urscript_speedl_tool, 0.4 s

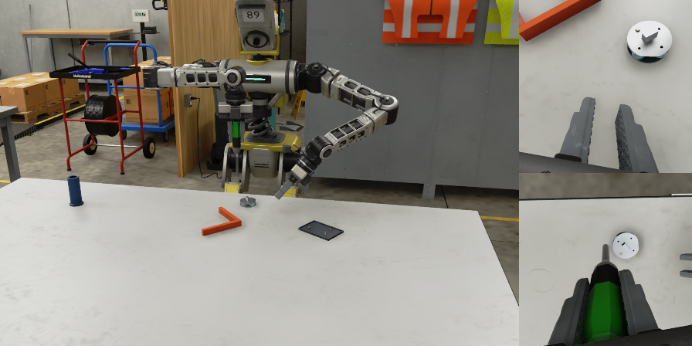R -82 470 1696, 0 100 0, 100 0 -1, 27. L 61 640 1611, -65 76 -7, 18 24 96, 21. Base. Camera 697, 0 33 94, 100 1 0

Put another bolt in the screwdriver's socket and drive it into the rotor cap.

speedl(in_tool([0.000, 0.000, 0.000, 0.00, 0.00, 0.00]), a=5) # right
rq_move(255) # right
speedl(in_tool([-0.120, -0.122, -0.035, -0.17, -0.82, 0.81]), a=5) # left
rq_move(231) # left
set_base([0.000, 0.000, 0.000])
